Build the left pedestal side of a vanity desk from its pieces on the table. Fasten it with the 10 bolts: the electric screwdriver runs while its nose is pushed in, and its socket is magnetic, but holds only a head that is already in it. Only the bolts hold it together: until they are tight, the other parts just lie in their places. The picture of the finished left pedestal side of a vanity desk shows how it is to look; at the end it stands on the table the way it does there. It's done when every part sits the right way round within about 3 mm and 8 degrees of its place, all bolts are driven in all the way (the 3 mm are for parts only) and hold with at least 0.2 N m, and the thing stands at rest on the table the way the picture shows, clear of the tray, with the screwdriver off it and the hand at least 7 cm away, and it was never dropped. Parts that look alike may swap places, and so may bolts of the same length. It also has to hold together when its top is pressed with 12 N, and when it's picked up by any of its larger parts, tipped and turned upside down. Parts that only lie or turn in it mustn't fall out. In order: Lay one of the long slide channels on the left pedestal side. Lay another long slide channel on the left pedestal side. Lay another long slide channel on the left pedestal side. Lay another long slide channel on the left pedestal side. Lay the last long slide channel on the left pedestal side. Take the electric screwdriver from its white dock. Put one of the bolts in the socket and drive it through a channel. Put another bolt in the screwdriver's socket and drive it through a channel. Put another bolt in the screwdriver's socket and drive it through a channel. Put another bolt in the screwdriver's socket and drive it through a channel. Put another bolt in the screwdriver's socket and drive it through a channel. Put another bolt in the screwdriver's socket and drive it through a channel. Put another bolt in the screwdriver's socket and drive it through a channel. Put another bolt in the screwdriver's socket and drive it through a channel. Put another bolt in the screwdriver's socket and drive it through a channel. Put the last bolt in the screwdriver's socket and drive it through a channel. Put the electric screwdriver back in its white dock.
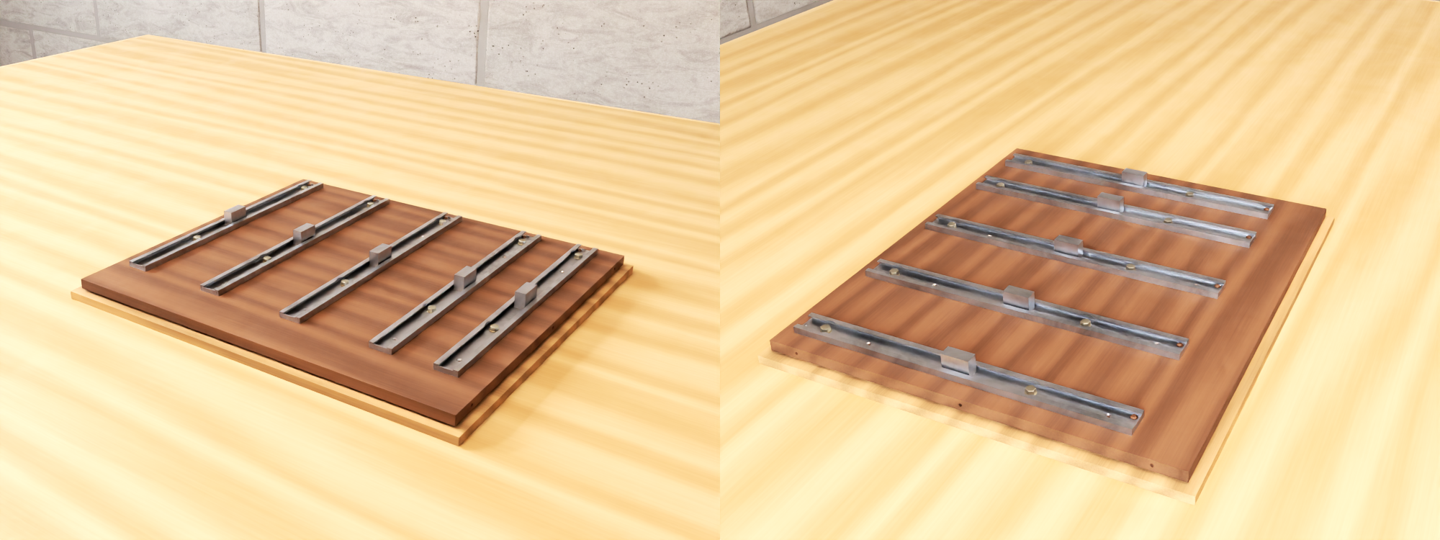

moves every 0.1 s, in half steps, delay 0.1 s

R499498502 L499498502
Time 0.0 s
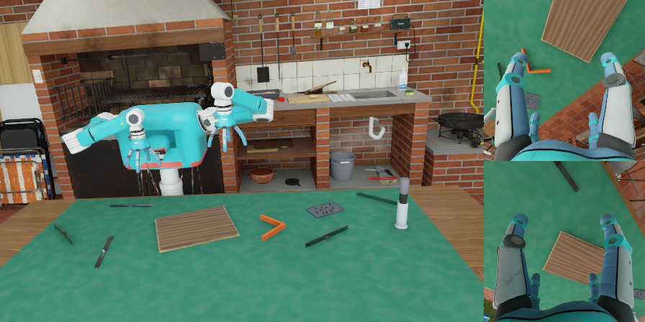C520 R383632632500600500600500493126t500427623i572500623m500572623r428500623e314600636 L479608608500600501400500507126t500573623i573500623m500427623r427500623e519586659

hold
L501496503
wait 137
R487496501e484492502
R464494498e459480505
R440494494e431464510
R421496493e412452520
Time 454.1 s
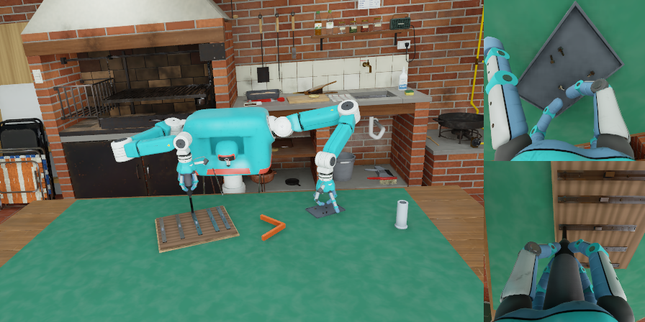C520 R432659624500600502452501412023t500483623i517500623m500519622r482500623e362615640 L582691623500600501406500466012t500513611i596500609m500487611r408500612e619599672

Rt501521488i470497480m506472483r527498483
R497506503t501521487i470497480m506472482r527498483
R499506502t501521487i470497480m506472482r527498483
Rt501521487i470497480m506472482r527498483
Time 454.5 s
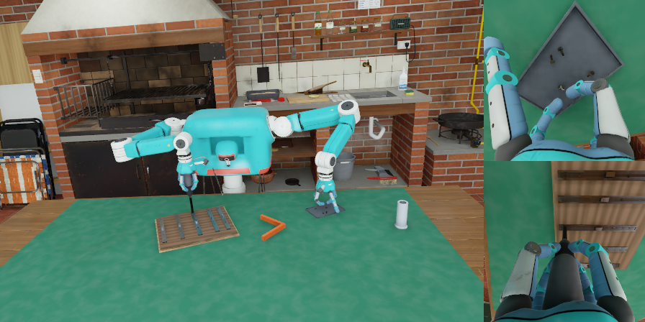C520 R431659624500600502452501412023t500483623i517500623m500519622r482500623e362615640 L582691623500600501406500466012t500513611i596500609m500487611r408500612e619599672

Rt501521488i470497480m506472483r527498483
Rt501521488i470497480m506472483r527498484
Rt501521488i470497480m506472483r527498484
Rt501521488i470497480m506472483r527498484
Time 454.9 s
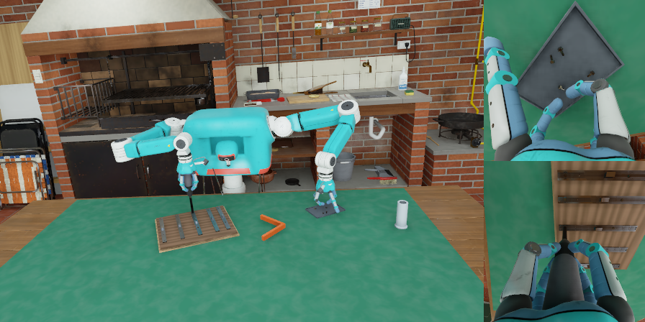C520 R432660624500600502452501412023t500483623i517500623m500519622r482500623e362615640 L582691623500600501406500466012t500513611i596500609m500487611r408500612e619599672

R499506502t501521488i470497480m506472483r527498484
Rt501521488i470497480m506472483r527498484
Rt501521488i470497480m506472483r527498484
Rt501521488i470497480m506472483r527498484
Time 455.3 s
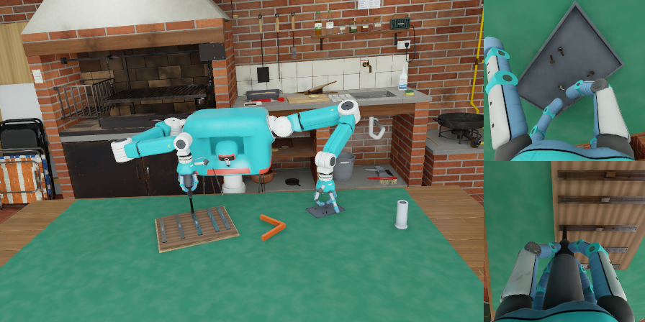C520 R432660624500600502452501412023t500483623i517500623m500519622r481500623e362615640 L582691623500600501406500466012t500513611i596500609m500487611r408500612e619599672

R497506501t501521488i470497480m506472483r527498484
Rt501521488i470497480m506472483r527498484
Rt501521488i470497480m506472483r527498484
R499506502t501521488i470497480m506472483r527498484 L500498500
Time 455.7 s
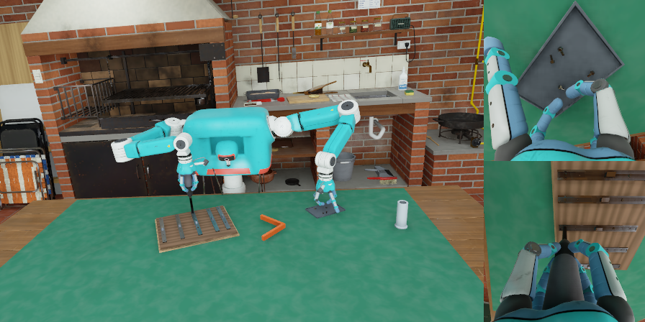C520 R432660624500600502452501412023t500483623i517500623m500519622r481500623e362616640 L582691623500600501406500466012t500513611i596500609m500487611r408500612e619599672

Rt501521488i470497480m506472483r527498484 L500500496
Rt501521488i470497480m506472483r527498484 L500504496
R497506501t501521488i470497480m506472483r527498484 L501506498
Rt501521488i470497480m506472483r527498484 L500508500
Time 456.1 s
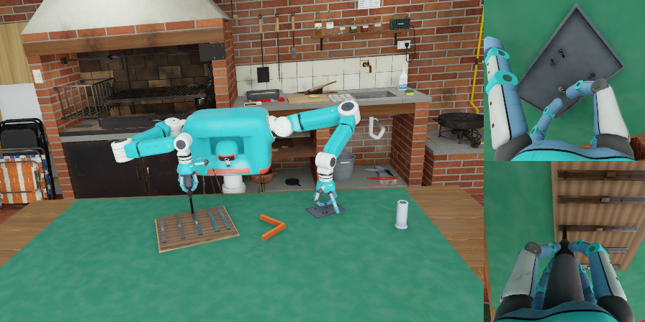C520 R432660624500600502452501412023t500483623i517500623m500519622r481500623e362616640 L582692623500600501406500466012t500513611i596500609m500487611r408500612e619600672

Rt501521488i470497480m506472483r527498484 L500506500
R499506502t501521488i470497480m506472483r527498484 L500506500
Rt501521488i470497480m506472483r527498484 L500506500
Rt501521488i470497480m506472483r527498484 L500506500
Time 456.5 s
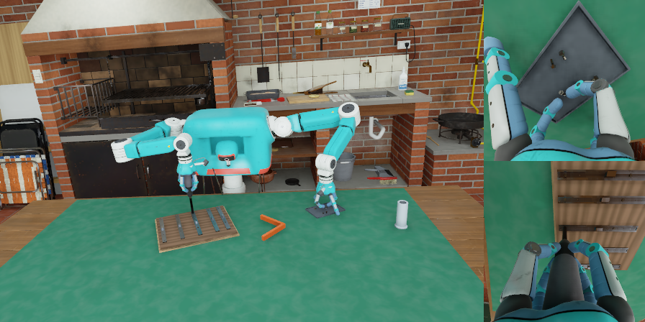C520 R432660624500600502452501412023t500483623i517500623m500519622r481500623e362616640 L582694623500600501406500466012t500513611i596500609m500487611r408500612e620602671

R497506501t501521488i470497480m506472483r527498484 L500504500
Rt501521488i470497480m506472483r527498484 L500502500
R497506501t501522487i470497480m506472483r527498484 L500498500
Rt501522487i470497480m506472483r527498484
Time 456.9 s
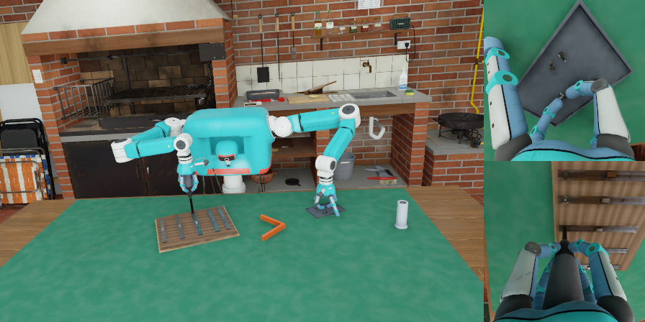C520 R432660624500600502453501412023t500483623i517500623m500519622r481500623e362616640 L582696622500600501406500466011t500512611i596500609m500487611r408500612e620603671

Rt501522487i470497480m506472483r527498484
Rt501521487i470497480m506472483r527498484
Rt501521487i470497480m506472483r527498484
Rt501522487i470497480m506472483r527498484 Lt500501501
Rt501522487i470497480m506472483r527498484
Rt501521487i470497480m506472483r527498484 Lt500500501
Rt501521487i470497480m506472483r527498484 Lt500496500m500504500
Rt501522487i470497480m506472483r527498484
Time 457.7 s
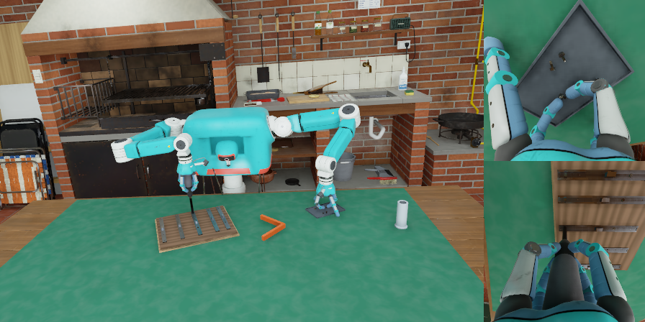C520 R432660624500600502452501412023t500483623i517500623m500519622r481500623e362616640 L582696622500600501406500466011t500512611i596500609m500487611r408500612e620603671

R499508502t501522487i470497480m506472483r527498484 Lt500495500m500504500
Rt501521487i470497480m506472483r527498484 L500494500t500496500m500505500
Rt501521487i470497480m506472483r527498484 L500496500t500496500
R497506501t501521487i470497480m506472483r527498484 L500500500t500496500m500505500
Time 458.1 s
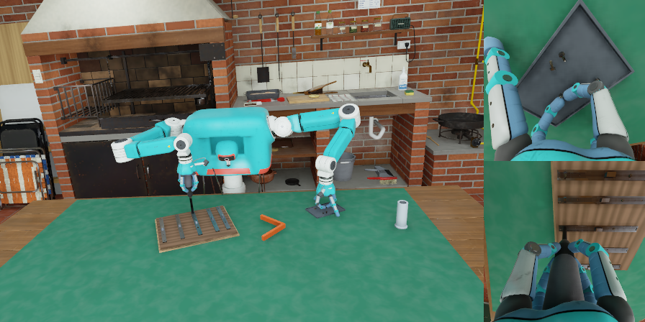C520 R432660624500600502452501412023t500483623i517500623m500519622r481500623e362616640 L582695622500600501406500466002t500507611i596500609m500492611r408500612e620603671

Rt501522487i470497480m506472483r527498484 L500506500t500499500m500501500
Rt501522488i470497480m506472483r527498484 L499506502t500499499i499500501m500503498r498500498
Rt501522487i470497480m506472483r527498484 L501504503i497500502r499500499
R499508502t501522487i470497480m506472483r527498484 L499502502i497500503r501500500
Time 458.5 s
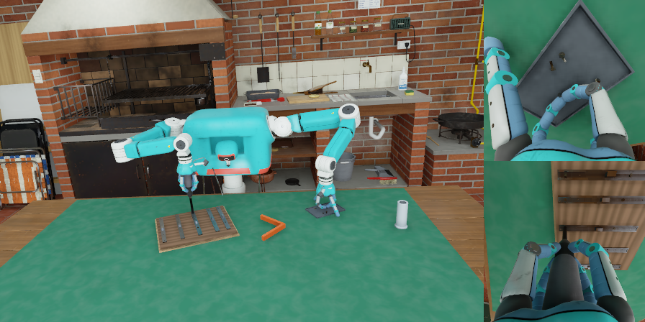C520 R432660624500600502452501412023t500483623i517500623m500519622r481500623e362616640 L582696622500600501406500466000t500505610i595500609m500494610r408500612e620604671

Rt501522487i470497480m506472483r527498484 L499500502i497500503
Rt501522487i470497480m506472483r527498484 Li495500503
Rt501522487i470497480m506472483r527498484 Li497500502r499500499
Rt501522487i470497480m506472483r527498484 Li499500501
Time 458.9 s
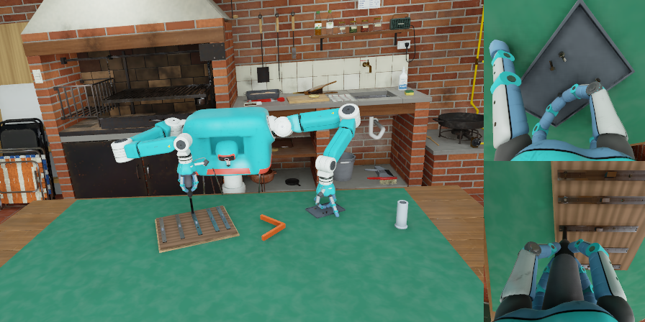C520 R432660624500600502452501412023t500483623i517500623m500519622r481500623e362616640 L582696622500600501406500466000t500505610i590500614m500494610r411500614e620604671

Rt501522487i470497480m506472483r527498484
Rt501522487i470497480m506472483r527498484
Rt501522487i470497480m506472483r527498484
Rt501522487i470497480m506472483r527498484
Rt501522487i470497480m506473483r527498484
Rt501522487i470497480m506473483r527497484
Rt501522487i470497480m506473483r527497484
Rt501522487i470497479m506473483r527497484
Rt501522487i470497479m506473483r527497484
Rt501522487i470497480m506473484r527497484
Rt501522487i470497480m506473484r527497484
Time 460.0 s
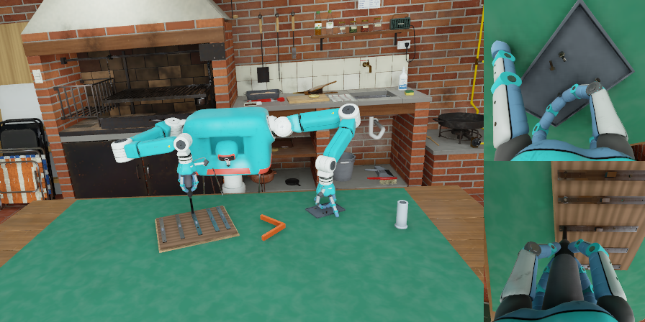C520 R432660624500600502452501412023t500483623i517500622m500519622r481500623e362616640 L582696622500600501406500466000t500505610i591500613m500494610r411500614e620603671

Rt501522487i470497480m506473484r527497484
R497506501t501522487i470497480m506473484r527497484 L500498500m500502499
R497500501t501522487i470497480m506473484r527497484 L500488500
R499490502t501522487i470497480m506473484r527497484 L496474498
R498474504t501522487i470497480m506473484r527497484 L489456495
R497462501501502498500t501522487i470497480m506473483r527497484 L479442493
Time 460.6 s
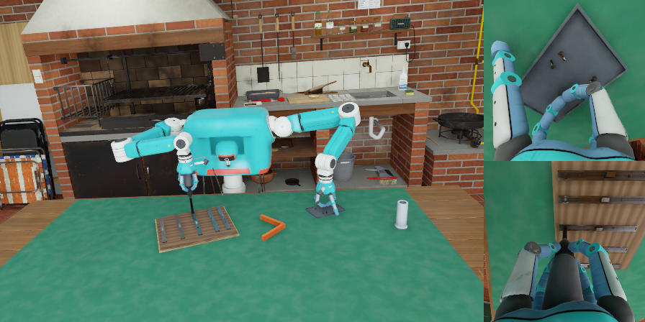C520 R432659624499600502452502412023t500483623i517500623m500519622r481500623e362615640 L581692622500600501406500466000t500505611i591500613m500494611r412500616e620602671

R493454486499502487500t501522486i470497479m506472483r527497483 L464436487499506502500
R486464466500500474500t501523486i469497479m506472483r527497483 L452440480499514502500
R478490439501500455500t501522487i470497479m506472483r527497484 L434458472499524502500
R474516418501500440500t501522487i470497479m506472483r527497484 L421476467499534502500e493584443
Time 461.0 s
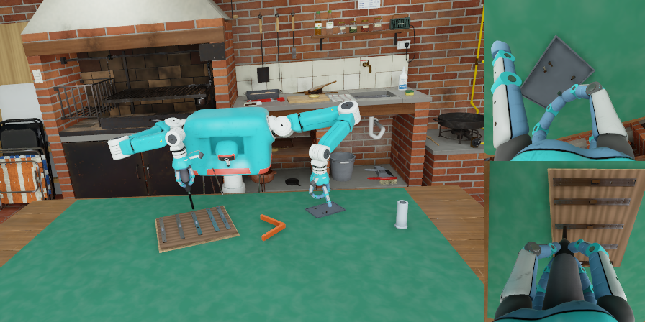C520 R430652619514599502452509413023t500483623i517500623m500519622r481500623e358613642 L573680619499600500404499473000t500505611i591500613m500494611r412500616e619599670

R470532405501500431500t501522487i470497480m506472483r527497484 L410490467499542502500
R471538399502500427500t501523486i470497479m506473483r527497483 L405498467499546502500
R466540395501500425500t501523486i469497479m506473483r527497484 L404500466499548502500
R469540398500502428500t501522486i469497478m506473483r527497483 L405500463498546504500
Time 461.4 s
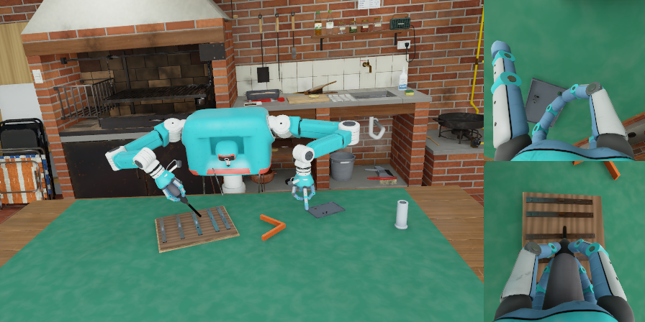C520 R425659598561579504463533413023t500483623i517500623m500519622r481500623e349629653 L553679611498600501400498504000t500505611i591500613m500494611r412500616e615618655

R479544411499502435500t501522487i469497479m506472483r527497484 L401500461497546503500
R496546431498500447500t501522487i469497479m506472484r527497484 L401502461497546503500
R522548453499500465500t501522486i469497478m506472483r527497483 L402498466497548503500
R542546472499500482500t501522487i469497478m506472483r527497484 L403494468497548503500
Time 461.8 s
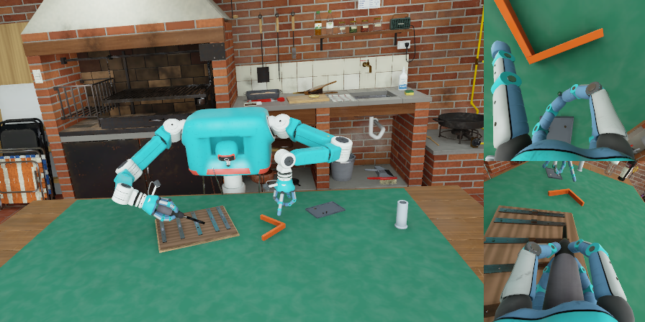C520 R422669580590544503480546414023t500483623i516500623m500519622r481500623e359645651 L531680603496600500408496539000t500505611i591500613m500494611r412500616e601631637

R550540488499500493500t501522487i469497478m506472483r527497484 L404492466495546502500
R546532498t501522487i469497478m506472483r527497484 L402494464495546502500
R534518501t501522487i469497478m506472483r527497484 L402496464497548503500t500498499
R521506502t501522487i469497478m506472483r527497484 L404498464497548503500
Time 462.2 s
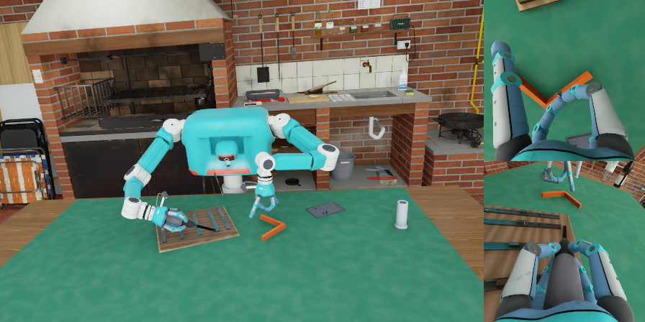C520 R431677577592539503483547413023t500483623i516500623m500519622r481500623e369651647 L513679596495600499425496566000t500505611i591500613m500494611r412500616e583634623

R510498502t501522487i469497478m506472483r527497484 L406500465495546502500
Rt501522487i469497479m506472483r527497484 L408500466495546502500
Rt501522487i469497479m506472483r527497484 L410502467495542502500m500503499
R501496503t501522487i469497478m506472483r527497484 L416506467495538502500
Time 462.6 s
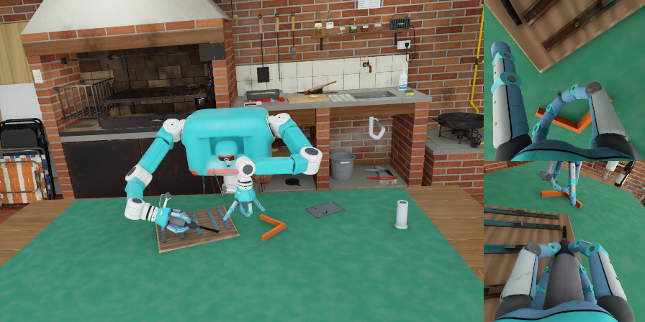C520 R434679577592539503483547413023t500483623i516500623m500519622r481500623e371652647 L490679587493600499456497590000t500505611i591500613m500494611r412500616e563634614

Rt501522487i469497478m506472483r527497484 L427518472495528502500m500503498
Rt501522487i469497479m506472483r527497484 L441528480497516501500
Rt501522487i469497479m506472483r527497484 L455534483497508501500
Rt501522487i469497479m506472483r527497484 L467534486
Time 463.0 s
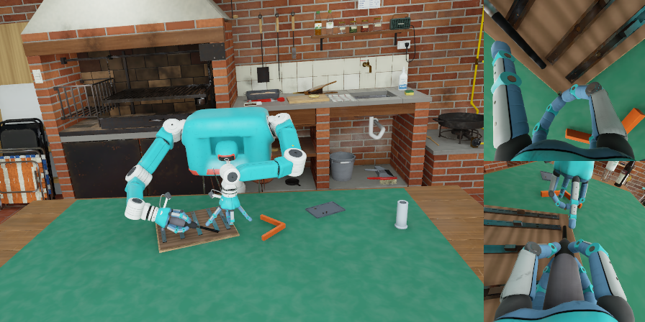C520 R434679577592539503483547413023t500483623i516500623m500519622r481500623e371652647 L474685581492600499473499596000t500505611i591500613m500494611r412500616e546633612

Rt501522486i469497478m506472482r527497483 L477524493
Rt501522487i469497479m506472483r527497484 L486516496
Rt501522487i469497479m506472483r527497484 L494514500
Rt501522487i469497479m506472483r527497484 L497514503
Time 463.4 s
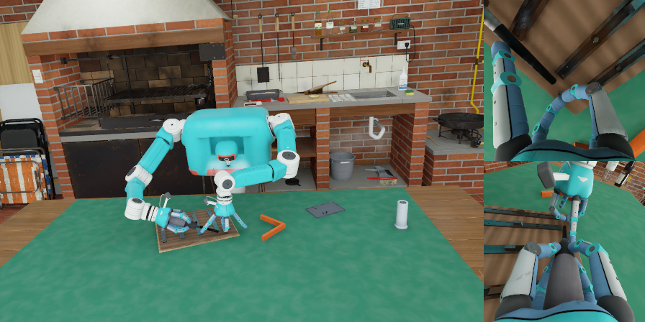C520 R434679577592539503483547413023t500483623i516500623m500519622r481500623e371652647 L470690579492600498473500596000t500505611i591500613m500494611r412500616e540635612

Rt501522487i469497479m506472483r527497484 L497510503
Rt501522486i469497478m506472482r527497483 L499504502
Rt501522486i469497478m506472482r527497483 L502500501
Rt501522487i469497479m506472483r527497484
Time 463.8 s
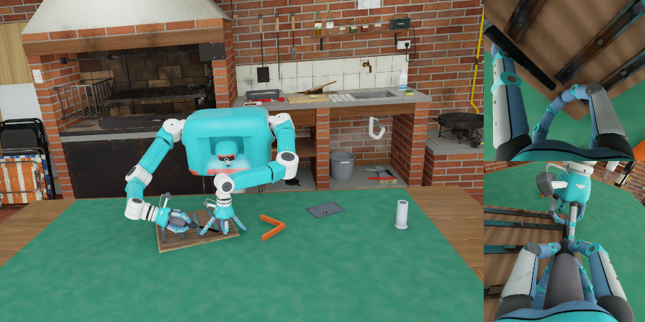C520 R434679577592539503483547413023t500483623i516500623m500519622r481500623e371652647 L469693579491600498473500596000t500505611i591500613m500494611r412500616e539636613

Rt501522487i469497478m506472482r527497483
Rt501521487i469497478m506472482r527497483
Rt501522487i469497478m506472482r527497483
Rt501522487i469497478m506472482r527497483
Rt501522487i469497478m506472482r527497483
Rt501521488i469497479m506472483r527497484
Rt501521488i469497479m506472483r527497484
Rt501522487i469497479m506472483r527497484
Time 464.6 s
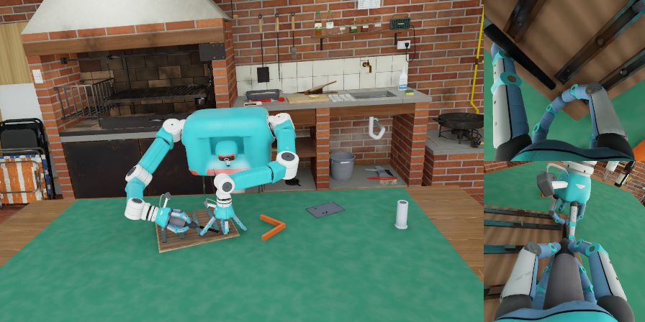C520 R434679577592539503483547413023t500483623i516500623m500519622r481500623e371652647 L470693579491600498473500596000t500505611i591500613m500494611r412500615e539636613

Rt501523486i469497478m506472482r527497483
Rt501523486i469497478m506472482r527497483
Rt501522487i469497479m506472483r527497484
Rt501522487i469497478m506472482r527497483
Rt501522487i469497478m506472482r527497483
Rt501522487i469497479m506472483r527497484
Rt501522487i469497479m506472483r527497484 Lm500503499
Rt501522487i469497479m506472483r527497484
Rt501522486i469497478m506472482r527497483
Rt501522486i469497478m506472482r527497483
Rt501522487i469497479m506472483r527497484 Lt500497498
Rt501522487i469497478m506472482r527497483
R505496504t501521487i469497478m506472482r527497483
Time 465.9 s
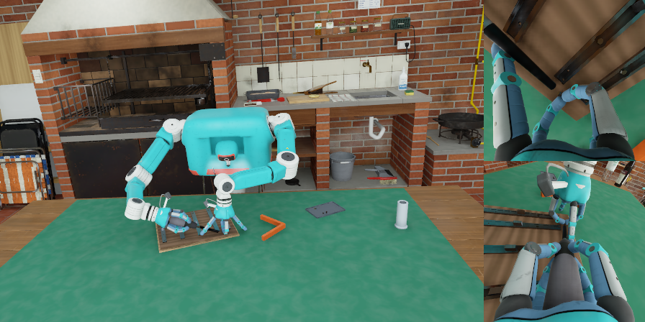C520 R434679577592539503483547413023t500483623i516500623m500519622r481500623e371652647 L470693579492600498473500596000t500505611i591500613m500494611r412500615e539636613

R508496506t501521487i469497478m506472482r527497483
R511498505t501522487i469497479m506472483r527497483
R510500502t501522487i469497479m506472483r527497483
R508502501t501522487i469497478m506472482r527497483
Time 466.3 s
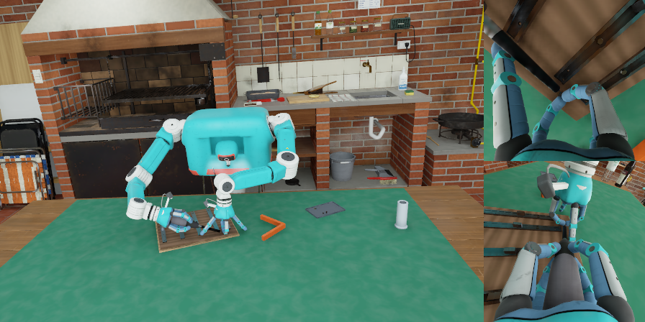C520 R436679578592539503483547413023t500483623i516500623m500519622r481500623e371652647 L470693579492600498473500596000t500505611i591500613m500494611r411500615e539636613

R506502502t501521487i469497478m506472482r527497483
R506500502t501521487i469497479m506472482r528497483
Rt501521487i470497479m506472482r528497483
R504498502t501522487i470497480m506472482r528497483
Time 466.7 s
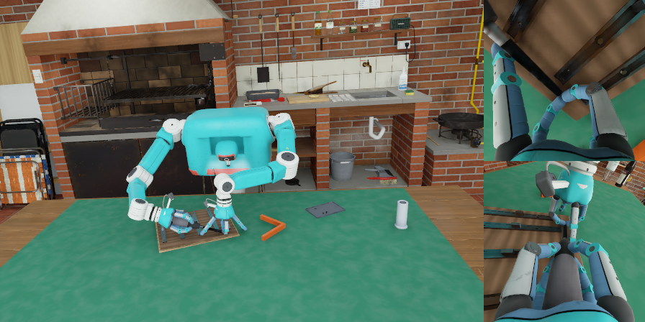C520 R437680578592539503483547413023t500483623i516500622m500519622r481500623e372653647 L470693579492600498473500596000t500505611i591500613m500494611r411500615e539636613

R502498501504500502500t501522487i470497480m506472482r528497483
R503496499514506502500t501522488i470497480m506472483r528497483
R503496499528512501500t501521488i470497480m506472483r528497483
R502496501540516502500t501521488i470497480m506472483r528497483
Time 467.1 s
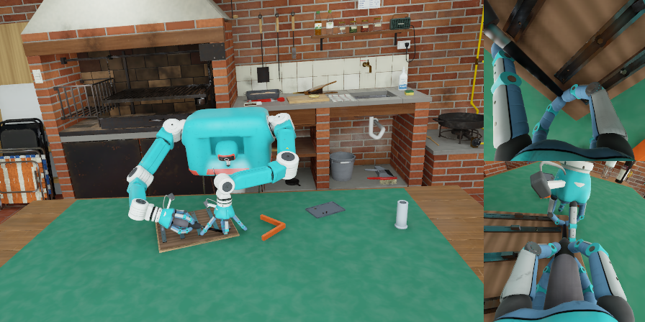C520 R437680577592539503480553418023t500483623i516500623m500519622r481500623e372653646 L470693579492600498473500596000t500505611i591500613m500494611r411500615e539636613

R502496501547520502500t501521487i470497479m506472482r528497483
R502496501549522501500t501521487i470497479m506472482r528497483e494492498
R501496503551522502500t501521487i470497479m506472482r528497483
R501496503551522502500t501521488i470497480m506472482r528497483 Lm500503498
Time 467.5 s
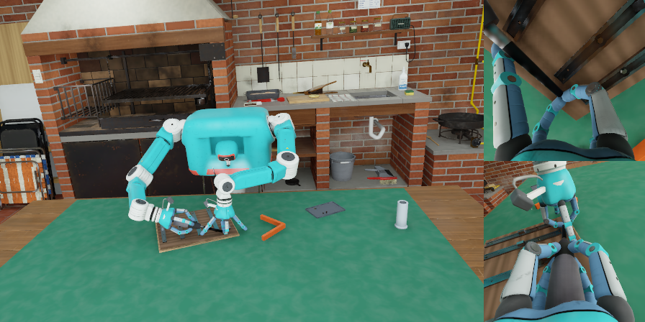C520 R437680577592539504471575441023t500483623i516500622m500519622r481500623e372652646 L470693579492600498473500596000t500505611i591500613m500494611r411500615e539636613

R502498501551522502500t501521488i470497480m506472482r528497483
R502498501551520502500t501521488i470497480m506472482r528497483
R502498501549520501500t501521488i470497480m506472482r528497483
R503498503549522501500t501521488i470497480m506472482r528497483
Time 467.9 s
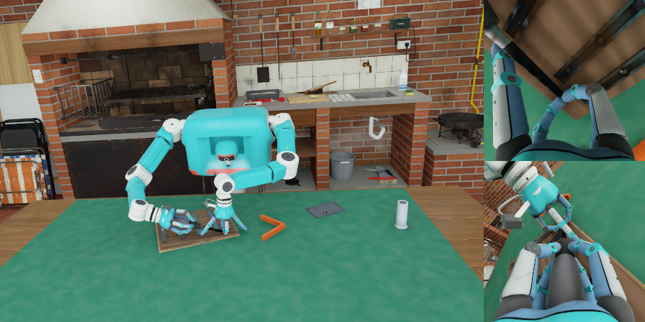C520 R437680577592538504463592484023t500483623i516500623m500519622r481500623e371650645 L470693579492600498473500596000t500505611i591500613m500494611r411500615e539636613

R503498503551522502500t501521488i470497480m506472482r528497483
R503496503549520501500t501521488i470497479m506472482r528497483e492492499
R503496503543518501500t501521488i470497479m506471482r528497483
R502496505534514501500t501521488i470497480m506472482r528497483
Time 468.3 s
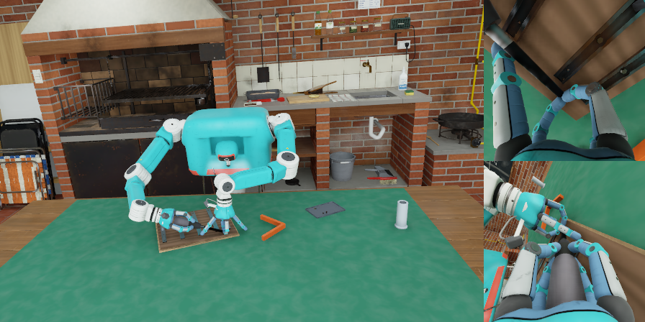C520 R437680577593537504463590524023t500483623i516500623m500519622r481500623e370649645 L470693579492600498473500596000t500505611i591500613m500493611r411500615e539636613

R502496505523510501500t501521488i470497480m506472482r528497483 Lt500498499
R502496505493498501500t501521488i470497480m506472482r528497483
R502496505463484500500t501521488i470497480m506472482r528497483
R504496506442476500500t501521488i470497480m506471482r528497483
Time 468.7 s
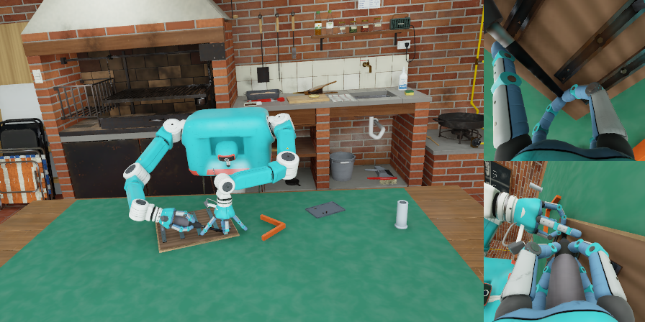C520 R438680578593537503464587534023t500483623i516500623m500519622r481500623e369649646 L470693579492600498473500596000t500505611i591500613m500493611r411500615e539637613

R504496506431472499500t501521488i470497480m506471482r528497483
R503494503425468499500t501521488i470497480m506471482r528497483
R502496501425468499500t501521488i470497480m506471482r528497483
R502496501425468497500t501522487i470497480m506472482r528497483e504504500
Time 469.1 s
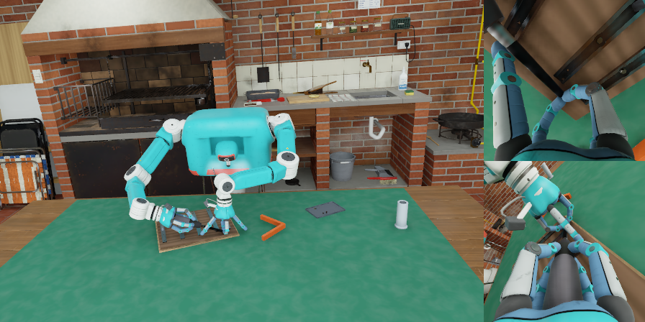C520 R438679579592538504464590476023t500483623i516500623m500519622r481500623e370651647 L470693579492600498473500596000t500505611i591500613m500493611r411500615e539637613

R501496503427468498500t501522487i470497480m506472482r528497483
R502496501431470499500t501522487i470497480m506472482r528497483
R500496500435474499500t501521487i470497480m506472482r528497483
R498494499451480499500t501521488i470497480m506472482r528497483
